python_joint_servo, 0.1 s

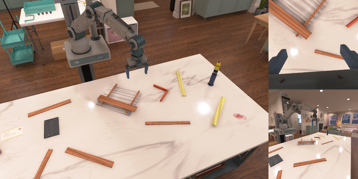R joints -24 47 2 62 -2 71 26, 645 273 317, 0 0 -100, 0 100 0, 110. Torso joints 592. Base. Camera 1457 -48 1047, -67 25 -70, 36 93 -1
arm.servo_j([-0.422, 0.813, 0.030, 1.083, -0.027, 1.248, 0.449])
arm.gripper.move(0.110)
torso.move(0.592)
base.move(0.000, 0.000, 0.000)

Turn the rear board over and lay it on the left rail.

arm.servo_j([-0.421, 0.817, 0.030, 1.077, -0.026, 1.250, 0.448])
base.move(0.002, 0.000, 0.000)
